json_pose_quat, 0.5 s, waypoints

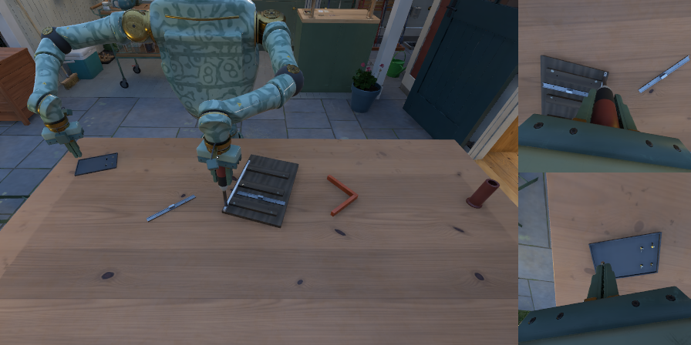R 370 -496 61, 1 3 -100, -39 92 2, 2. L 588 94 152, 0 0 -100, -27 -96 0, 32. Base. Camera 1119 200 690, -72 0 -69, 0 100 1
{"right": {"position": [0.370, -0.496, 0.061], "rotation": [0.009, -0.201, 0.980, 0.012], "gripper": 0.002}, "left": {"position": [0.588, 0.094, 0.152], "rotation": [0.000, 0.991, -0.134, 0.001], "gripper": 0.032}, "base": [0.000, 0.000, 0.000]}

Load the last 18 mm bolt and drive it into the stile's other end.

{"right": {"position": [0.382, -0.433, 0.078], "rotation": [0.085, -0.473, 0.873, 0.086], "gripper": 0.000}, "left": {"position": [0.587, 0.095, 0.145], "rotation": [0.002, 0.991, -0.135, 0.001], "gripper": 0.022}}
